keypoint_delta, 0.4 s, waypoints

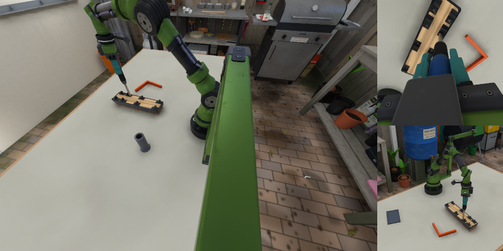R -361 328 624, -5 100 -2, -39 0 92, 35. Camera 540, 0 78 62, 100 0 0

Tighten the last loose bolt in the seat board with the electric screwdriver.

R509509465478501563505496499
